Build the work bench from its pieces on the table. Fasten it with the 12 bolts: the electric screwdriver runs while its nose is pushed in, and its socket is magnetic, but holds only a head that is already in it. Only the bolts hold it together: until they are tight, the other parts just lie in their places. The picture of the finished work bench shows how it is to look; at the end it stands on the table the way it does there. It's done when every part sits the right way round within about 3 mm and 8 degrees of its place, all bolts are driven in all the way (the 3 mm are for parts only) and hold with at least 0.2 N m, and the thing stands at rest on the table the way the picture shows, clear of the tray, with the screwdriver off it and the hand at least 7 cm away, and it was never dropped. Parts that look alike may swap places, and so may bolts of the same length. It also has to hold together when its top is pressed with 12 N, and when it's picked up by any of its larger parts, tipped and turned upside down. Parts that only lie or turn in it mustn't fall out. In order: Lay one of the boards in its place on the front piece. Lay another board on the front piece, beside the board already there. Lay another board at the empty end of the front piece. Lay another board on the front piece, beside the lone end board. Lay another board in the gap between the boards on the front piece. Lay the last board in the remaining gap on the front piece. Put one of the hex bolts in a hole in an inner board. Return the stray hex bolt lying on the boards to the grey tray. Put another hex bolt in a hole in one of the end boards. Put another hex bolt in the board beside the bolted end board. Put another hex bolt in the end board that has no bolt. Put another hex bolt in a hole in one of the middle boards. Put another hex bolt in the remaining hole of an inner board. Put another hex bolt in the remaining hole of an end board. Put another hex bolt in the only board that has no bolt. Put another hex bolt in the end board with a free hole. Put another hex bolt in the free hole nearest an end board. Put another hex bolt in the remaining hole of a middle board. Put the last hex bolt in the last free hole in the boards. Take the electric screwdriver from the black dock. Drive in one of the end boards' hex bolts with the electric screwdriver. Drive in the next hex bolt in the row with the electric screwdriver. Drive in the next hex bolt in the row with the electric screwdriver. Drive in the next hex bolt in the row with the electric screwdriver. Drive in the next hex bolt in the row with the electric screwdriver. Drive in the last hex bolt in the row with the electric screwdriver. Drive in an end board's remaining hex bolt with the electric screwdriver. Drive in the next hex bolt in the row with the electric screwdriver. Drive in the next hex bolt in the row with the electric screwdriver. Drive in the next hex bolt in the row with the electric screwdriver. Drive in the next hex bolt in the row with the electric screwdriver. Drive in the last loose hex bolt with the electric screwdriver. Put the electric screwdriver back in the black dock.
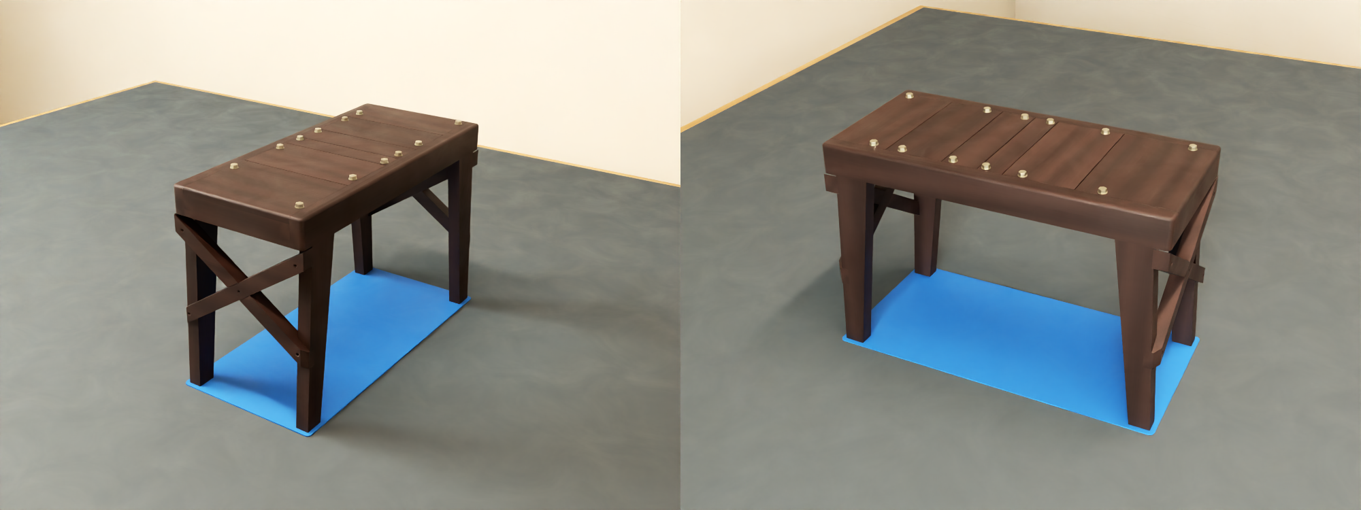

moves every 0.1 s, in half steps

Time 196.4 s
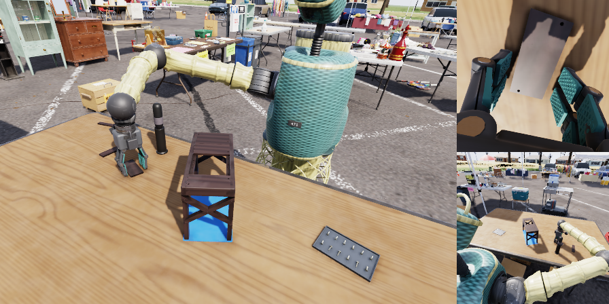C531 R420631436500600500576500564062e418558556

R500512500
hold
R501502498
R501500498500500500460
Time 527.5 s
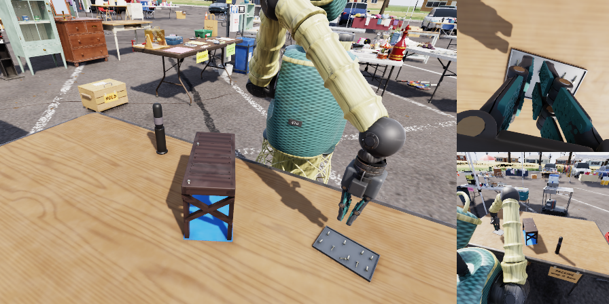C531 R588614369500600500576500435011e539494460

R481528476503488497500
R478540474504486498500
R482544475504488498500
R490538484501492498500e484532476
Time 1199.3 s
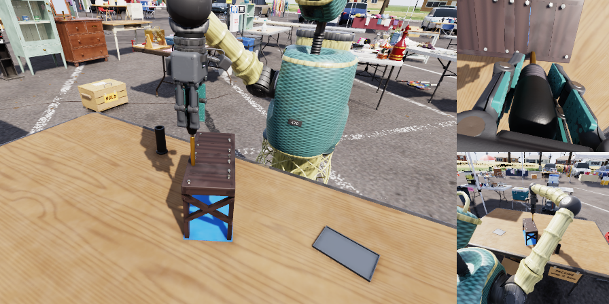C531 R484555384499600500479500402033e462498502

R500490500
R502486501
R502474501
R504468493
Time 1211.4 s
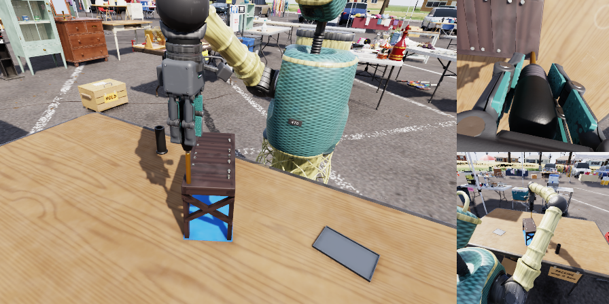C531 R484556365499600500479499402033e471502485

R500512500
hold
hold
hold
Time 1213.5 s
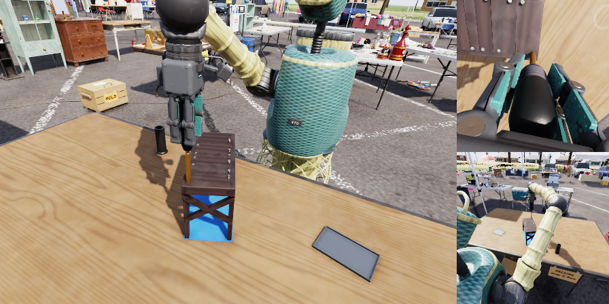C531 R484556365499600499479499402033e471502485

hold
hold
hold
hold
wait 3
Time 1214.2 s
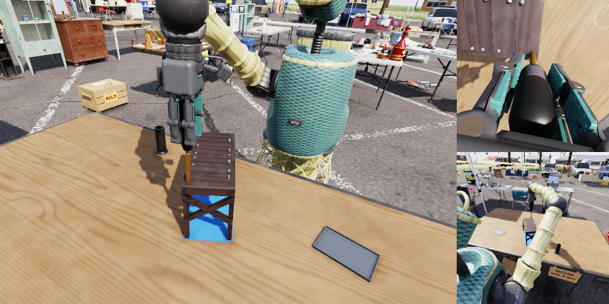C531 R484556365499600499479499402033e471502485

hold
hold
hold
hold
hold
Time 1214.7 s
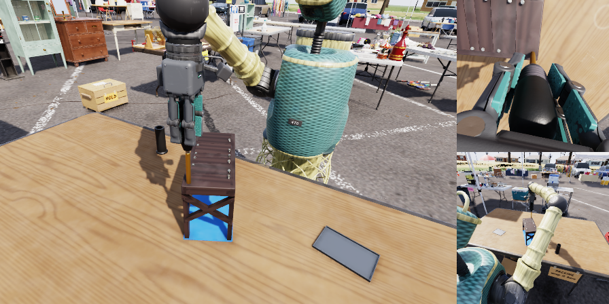C531 R484556365499600499479499402033e471502485

hold
hold
hold
hold
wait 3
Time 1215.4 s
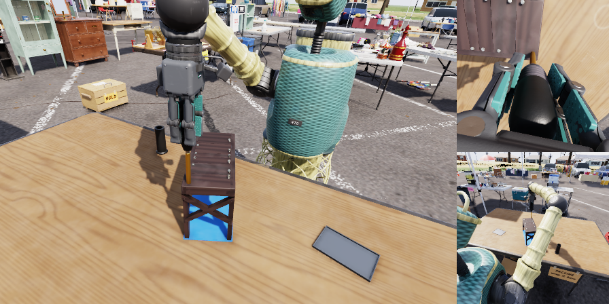C531 R484556365499600499479499402033e471502485

hold
hold
hold
hold
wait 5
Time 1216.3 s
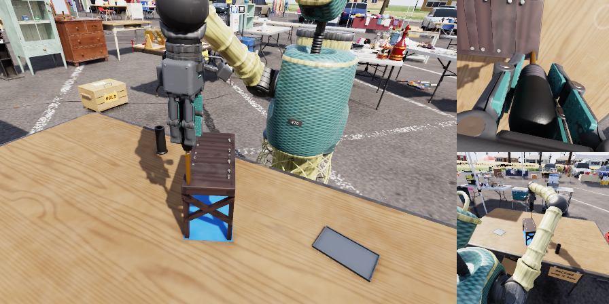C531 R484556365499600499479499402033e471502485

hold
hold
hold
hold
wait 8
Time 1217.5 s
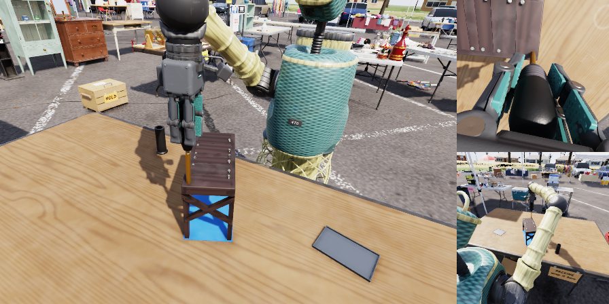C531 R484556365499600499479499402033e471502485

hold
hold
hold
hold
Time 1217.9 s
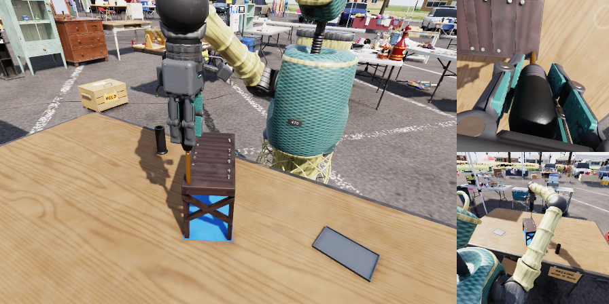C531 R484556365499600499479499402033e471502485

hold
hold
hold
hold
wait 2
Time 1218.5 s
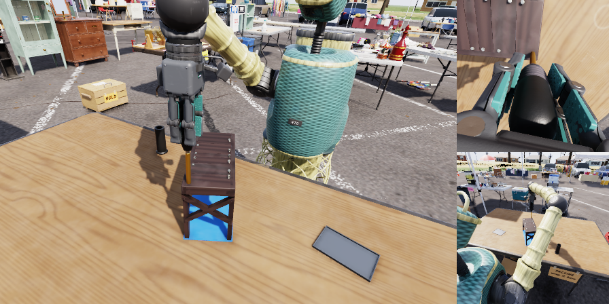C531 R484556365499600499479499402033e471502485

hold
hold
hold
hold
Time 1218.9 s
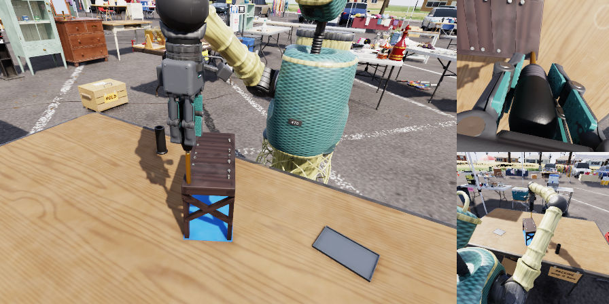C531 R484556365499600499479499402033e471502485

hold
hold
hold
hold
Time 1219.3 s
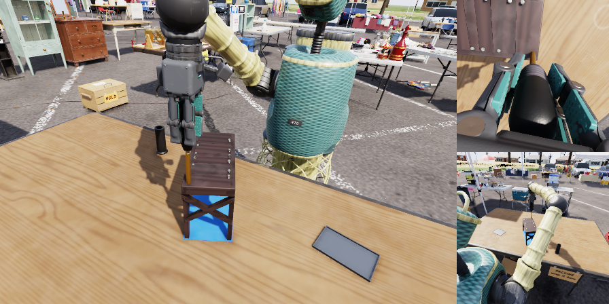C531 R484556365499600499479499402033e471502485

hold
hold
hold
hold
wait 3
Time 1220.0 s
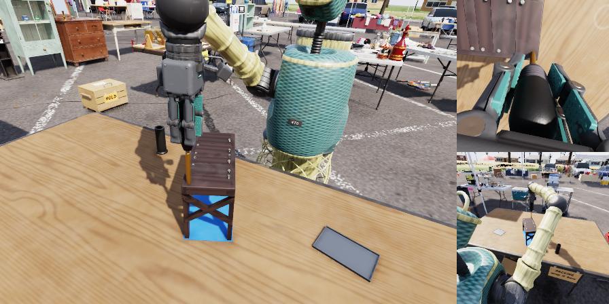C531 R484556365499600499479499402033e471502485

hold
hold
hold
hold
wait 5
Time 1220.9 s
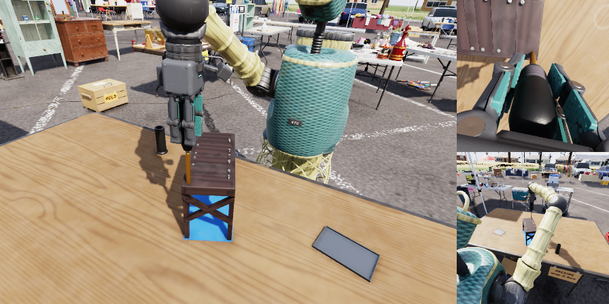C531 R484556365499600499479499402033e471502485

hold
hold
hold
hold
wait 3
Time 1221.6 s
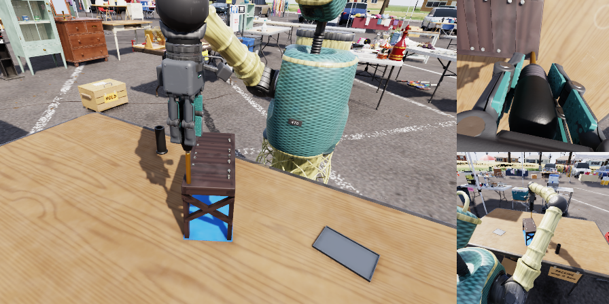C531 R484556365499600499479499402033e471502485

hold
hold
hold
hold
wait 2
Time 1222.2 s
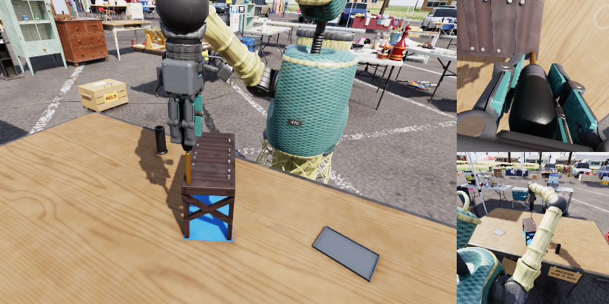C531 R484556365499600499479499402033e471502485

hold
hold
hold
hold
hold
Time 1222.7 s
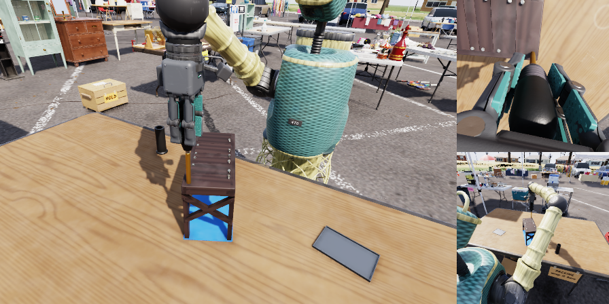C531 R484556365499600499479499402033e471502485

R501506498
R501498498
R501490498e498504499
R500486500
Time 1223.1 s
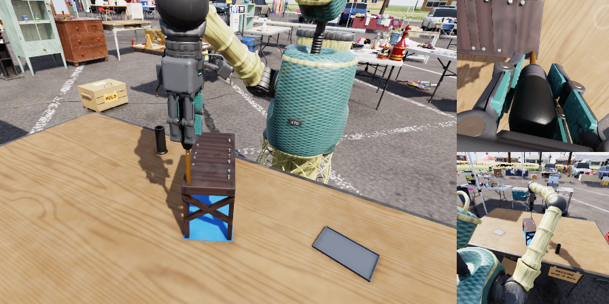C531 R484555365499600500479500402033e471502484

R502476501
R506462502
R528470507
R551486514
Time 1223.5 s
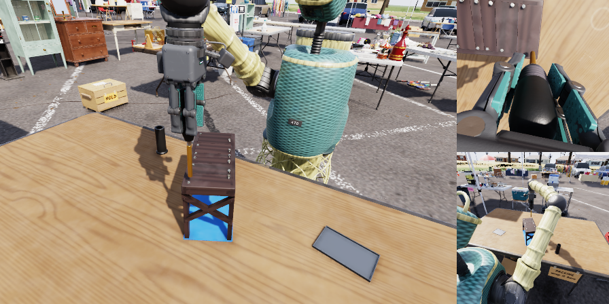C531 R486549366500600500479500402033e472500485

R566494518e509482511
R571494521
R571498521
R567500519
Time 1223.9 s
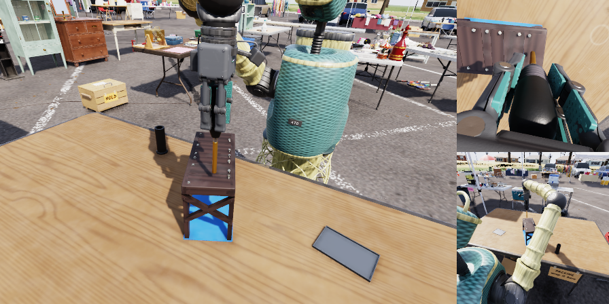C531 R498549369499600500479499402033e475496488

R548502514
R525506508e500502500
R507506504
hold
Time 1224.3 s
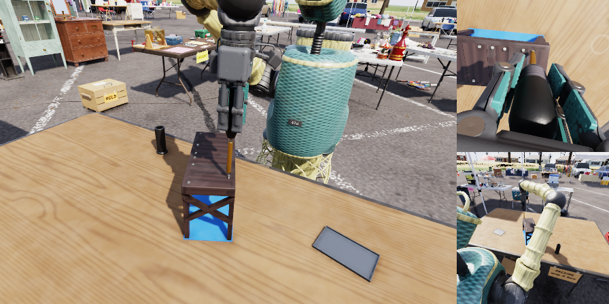C531 R507551372499600500479500402033e476495488

hold
R504496501
hold
hold
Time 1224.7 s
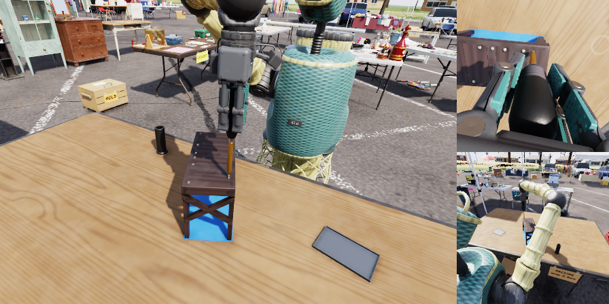C531 R507550372499600500479500402033e476495488

hold
hold
R500498500
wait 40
R503502500
R503508500
R500508500
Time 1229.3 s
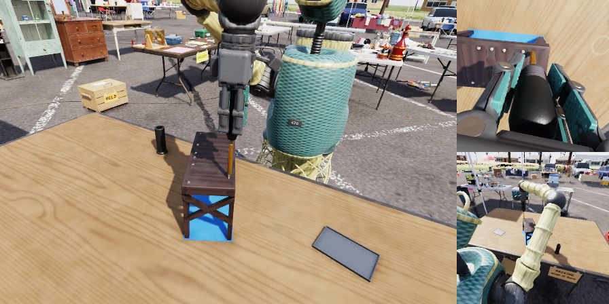C531 R507552372499600500479500402033e476495488

R500506500
hold
R501500498
R503500497
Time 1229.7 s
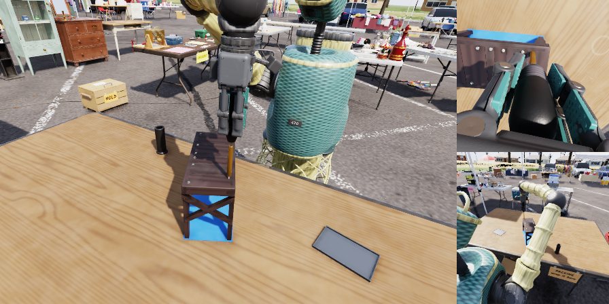C531 R507553372499600500479500402033e476495488

R501500496
hold
R501500498
hold
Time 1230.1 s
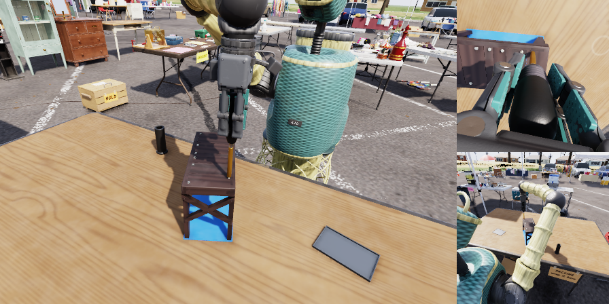C531 R507553371499600500479500402033e476495487

R502500501
R502502501
R502504501
R500506500
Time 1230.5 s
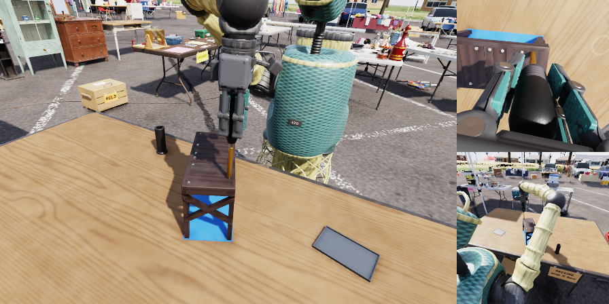C531 R507553371499600500479499402033e476495487

R500510500
R500510500
R501510498
R501510498
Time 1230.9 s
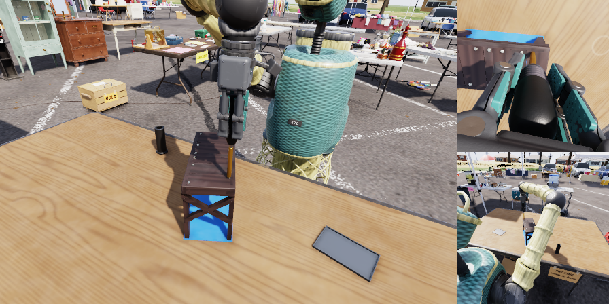C531 R507554371499600500479499402033e476495487

hold
R500510500
hold
hold
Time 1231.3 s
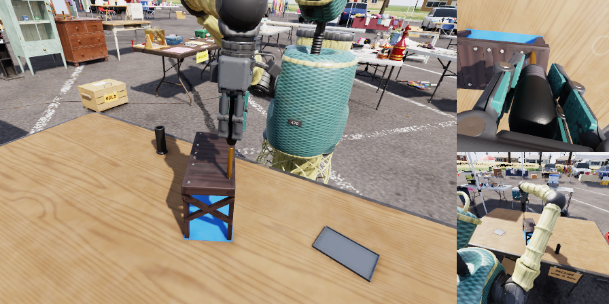C531 R507554371499600500479499402033e476495488

hold
hold
hold
R501510498
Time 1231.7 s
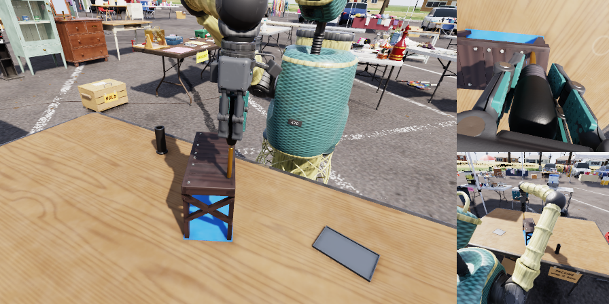C531 R507554371499600500479499402033e476495487

hold
hold
hold
hold
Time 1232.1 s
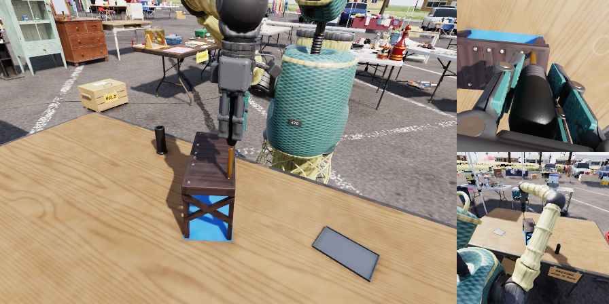C531 R507555371499600500479500402033e476495487

hold
R500510500
hold
hold
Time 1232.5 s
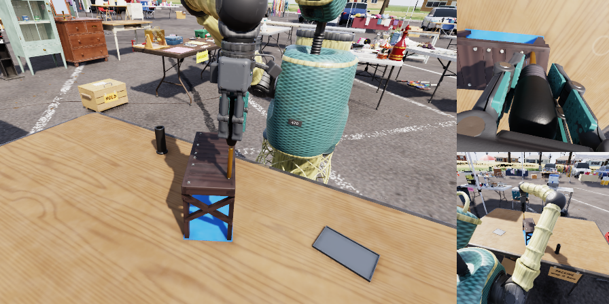C531 R507555371499600500479499402033e476495487

R501510498
hold
hold
hold
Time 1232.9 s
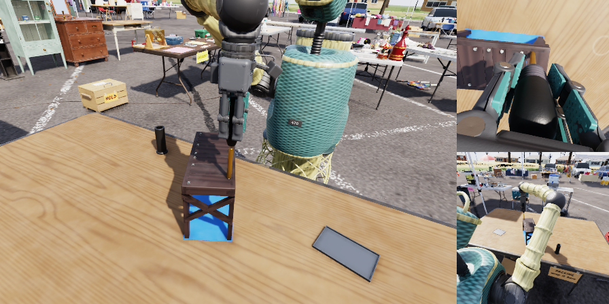C531 R507555371499600500479500402033e476495487

hold
hold
hold
hold
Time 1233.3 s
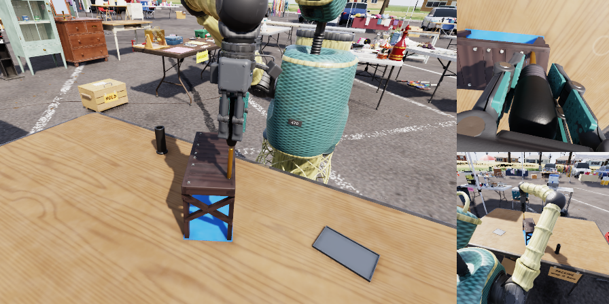C531 R507555371499600500479500402033e476495487

R500510500
hold
hold
R501510498
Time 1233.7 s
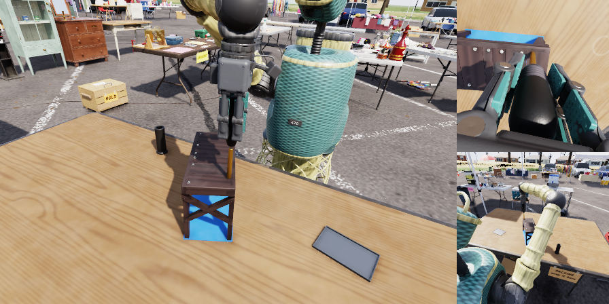C531 R507555371499600500479499402033e476495487

hold
hold
hold
hold
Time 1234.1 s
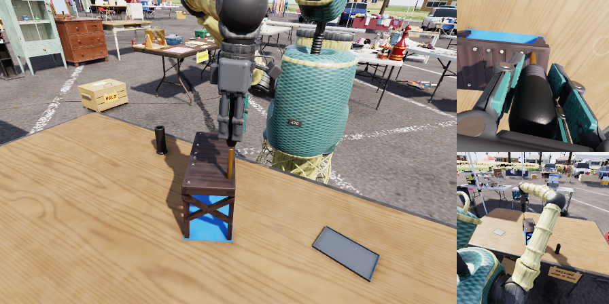C531 R507555371499600500479500402033e476495487

R500510500
hold
hold
R501510498
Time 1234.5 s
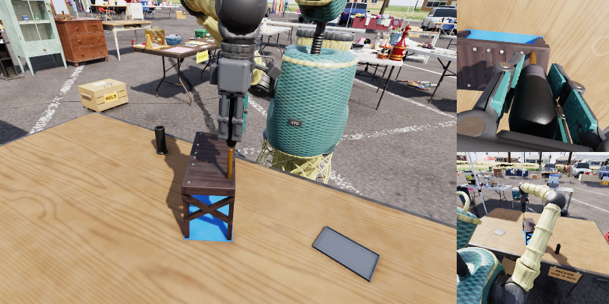C531 R507555371499600500479499402033e476496487

hold
hold
hold
hold
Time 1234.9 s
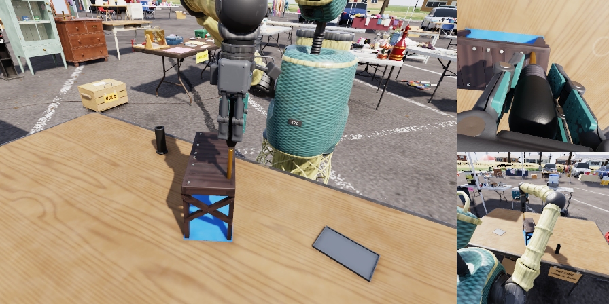C531 R507555371499600500479500402033e476496487

R501510498
hold
hold
hold
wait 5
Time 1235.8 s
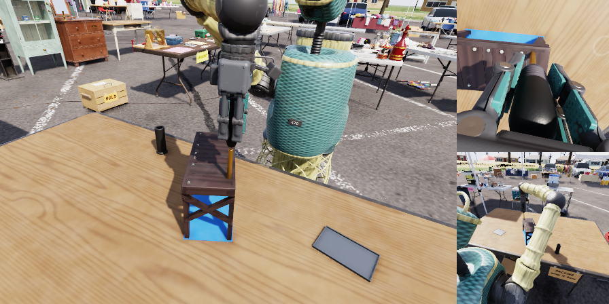C531 R507556371499600500479500402033e476496487

hold
hold
hold
hold
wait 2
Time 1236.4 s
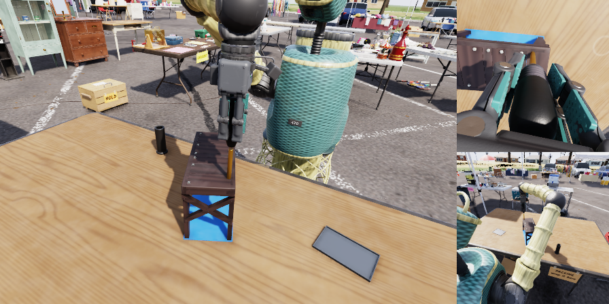C531 R507556371499600500479500402033e476496487

hold
hold
hold
hold
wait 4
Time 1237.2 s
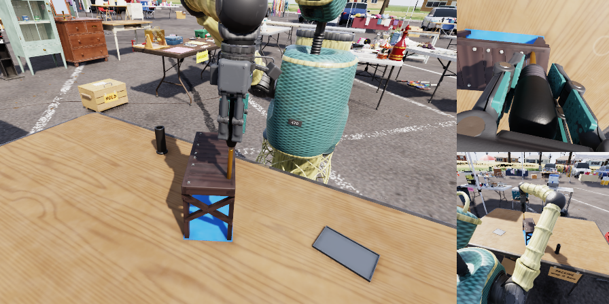C531 R507556371499600500479500402033e476496487

hold
hold
R501506498
R501498498
R500492500e494502501
